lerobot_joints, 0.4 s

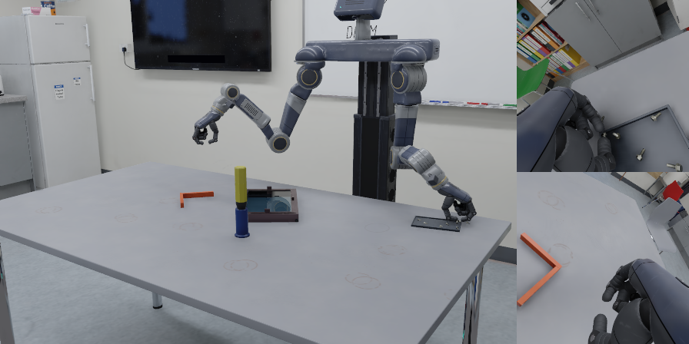R joints 59 30 -20 105 12 -96 2, 422 -489 188, 0 0 -100, 82 -57 -1, 8, tips 17 30 107, 18 63 108, 7 43 74, -10 40 66, -21 39 60. L joints 64 -1 -31 97 -41 -89 79, 274 477 2, -2 6 -100, 40 -92 -7, 1, tips 18 -36 106, 18 -60 108, 6 -44 74, -10 -40 66, -21 -39 59. Torso joints 586. Base. Camera 1988 941 602, -78 -58 -24, -59 80 -2
{"right_j1.pos": 59.4, "right_j2.pos": 30.2, "right_j3.pos": -20.2, "right_j4.pos": 105.0, "right_j5.pos": 12.0, "right_j6.pos": -96.0, "right_j7.pos": 2.0, "right_grip.pos": 9, "right_thumb_x.pos": 17.2, "right_thumb_y.pos": 30.1, "right_thumb_z.pos": 106.5, "right_index_x.pos": 17.8, "right_index_y.pos": 63.3, "right_index_z.pos": 108.1, "right_middle_x.pos": 6.7, "right_middle_y.pos": 43.4, "right_middle_z.pos": 73.8, "right_ring_x.pos": -10.2, "right_ring_y.pos": 40.1, "right_ring_z.pos": 66.0, "right_little_x.pos": -21.3, "right_little_y.pos": 38.9, "right_little_z.pos": 59.7, "left_j1.pos": 63.9, "left_j2.pos": -1.2, "left_j3.pos": -31.0, "left_j4.pos": 97.4, "left_j5.pos": -40.9, "left_j6.pos": -88.5, "left_j7.pos": 78.7, "left_grip.pos": 1, "left_thumb_x.pos": 17.6, "left_thumb_y.pos": -36.0, "left_thumb_z.pos": 106.3, "left_index_x.pos": 18.2, "left_index_y.pos": -59.7, "left_index_z.pos": 107.6, "left_middle_x.pos": 6.2, "left_middle_y.pos": -43.8, "left_middle_z.pos": 74.1, "left_ring_x.pos": -10.2, "left_ring_y.pos": -39.8, "left_ring_z.pos": 66.1, "left_little_x.pos": -21.2, "left_little_y.pos": -39.4, "left_little_z.pos": 59.1, "t1.pos": 586.3, "forward.pos": 0.0, "left.pos": 0.0, "turn_left.pos": 0.0}

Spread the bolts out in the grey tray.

{"right_j1.pos": 59.3, "right_j2.pos": 30.3, "right_j3.pos": -20.2, "right_j4.pos": 104.9, "right_j5.pos": 11.9, "right_j6.pos": -96.0, "right_j7.pos": 2.1, "right_grip.pos": 9, "right_thumb_x.pos": 17.1, "right_thumb_y.pos": 29.9, "right_thumb_z.pos": 106.6, "right_index_x.pos": 17.8, "right_index_y.pos": 63.3, "right_index_z.pos": 108.0, "right_middle_x.pos": 6.7, "right_middle_y.pos": 43.4, "right_middle_z.pos": 74.0, "right_ring_x.pos": -10.2, "right_ring_y.pos": 40.2, "right_ring_z.pos": 66.0, "right_little_x.pos": -21.1, "right_little_y.pos": 38.8, "right_little_z.pos": 59.7, "left_j1.pos": 63.8, "left_j2.pos": -1.3, "left_j3.pos": -31.0, "left_j4.pos": 97.0, "left_j5.pos": -40.6, "left_j6.pos": -88.4, "left_j7.pos": 78.9, "left_grip.pos": 0, "left_thumb_x.pos": 17.6, "left_thumb_y.pos": -38.4, "left_thumb_z.pos": 106.2, "left_index_x.pos": 18.9, "left_index_y.pos": -54.1, "left_index_z.pos": 107.7, "left_middle_x.pos": 6.1, "left_middle_y.pos": -44.0, "left_middle_z.pos": 74.3, "left_ring_x.pos": -10.3, "left_ring_y.pos": -39.9, "left_ring_z.pos": 66.1, "left_little_x.pos": -21.0, "left_little_y.pos": -39.2, "left_little_z.pos": 59.2, "t1.pos": 586.0, "forward.pos": 0.0, "left.pos": 0.1, "turn_left.pos": 0.0}
